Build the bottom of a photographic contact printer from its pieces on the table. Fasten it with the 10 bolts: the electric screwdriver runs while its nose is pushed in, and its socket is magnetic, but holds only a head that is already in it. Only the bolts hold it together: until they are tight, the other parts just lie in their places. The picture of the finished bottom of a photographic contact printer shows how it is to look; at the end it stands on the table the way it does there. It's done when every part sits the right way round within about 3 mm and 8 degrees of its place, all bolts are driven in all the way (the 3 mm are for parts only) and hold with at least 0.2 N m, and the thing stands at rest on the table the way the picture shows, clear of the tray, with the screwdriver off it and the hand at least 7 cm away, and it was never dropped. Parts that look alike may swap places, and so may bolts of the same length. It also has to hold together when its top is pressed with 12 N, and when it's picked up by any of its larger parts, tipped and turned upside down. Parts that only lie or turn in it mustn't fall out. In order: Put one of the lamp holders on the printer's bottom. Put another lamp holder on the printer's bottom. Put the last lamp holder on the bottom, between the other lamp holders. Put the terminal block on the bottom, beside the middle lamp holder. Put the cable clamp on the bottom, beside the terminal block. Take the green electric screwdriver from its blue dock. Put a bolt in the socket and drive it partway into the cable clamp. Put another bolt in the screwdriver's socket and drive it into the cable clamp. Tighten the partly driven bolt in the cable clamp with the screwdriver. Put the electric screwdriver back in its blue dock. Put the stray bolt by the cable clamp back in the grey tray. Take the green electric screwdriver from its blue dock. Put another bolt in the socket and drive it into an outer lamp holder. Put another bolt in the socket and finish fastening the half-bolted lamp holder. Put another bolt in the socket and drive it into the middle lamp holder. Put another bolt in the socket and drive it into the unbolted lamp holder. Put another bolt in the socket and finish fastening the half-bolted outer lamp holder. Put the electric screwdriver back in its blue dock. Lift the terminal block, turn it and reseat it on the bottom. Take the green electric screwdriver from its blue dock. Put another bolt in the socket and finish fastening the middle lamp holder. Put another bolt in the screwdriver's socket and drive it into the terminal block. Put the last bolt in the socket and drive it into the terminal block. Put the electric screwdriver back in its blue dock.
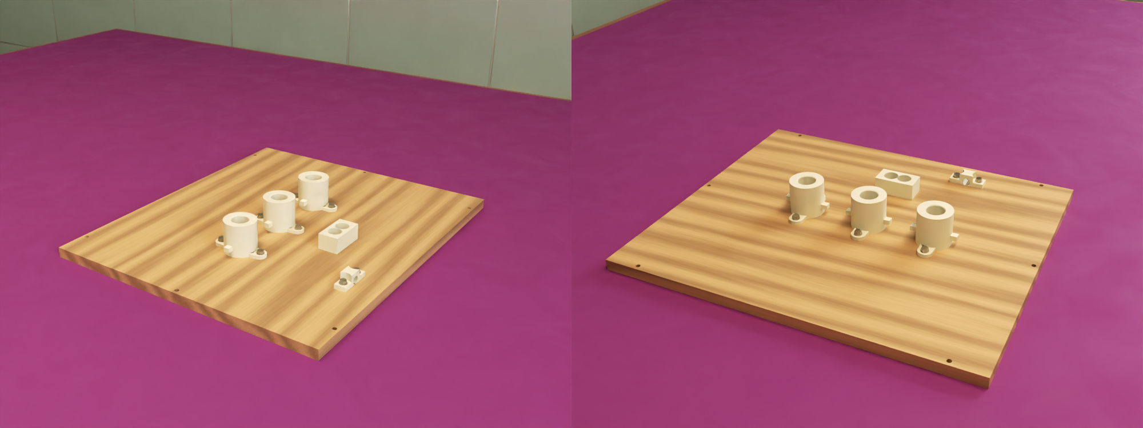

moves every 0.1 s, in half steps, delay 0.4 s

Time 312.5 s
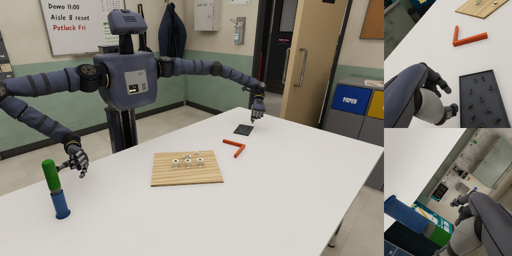C523 R384624432483507402599504484071t515488623i515605624m506543574r490540566l479540559e316557470 L595637590483598495512507599011t515471624i515434625m507456574r490459566l479461559e538564629

Ri501500500m500525501r500534505l493549501
Rm500510499r500514498l500520495
Rl501505498
Rm500502500l501503498
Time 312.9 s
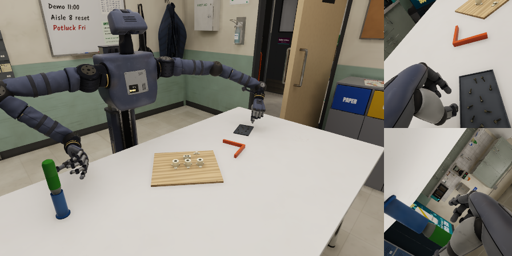C523 R384624432483507402599504484090t515488623i520606624m504581624r488566618l477553603e316557470 L595637590483598495512507599011t515471624i515434625m507456574r490459566l479461559e538564629

hold
hold
hold
hold
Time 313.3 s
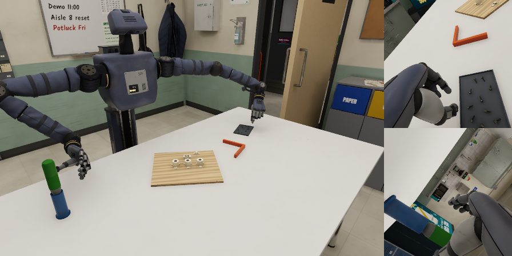C523 R384624432484507402599504484096t515488623i521606624m504606625r488606622l472602604e316557470 L595637590483598495512507599011t515471624i515434625m507456574r490459566l479461559e538564629

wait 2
R499500494
R498500483
R495500469
R494500454
R493502443
R491502435
R490502433
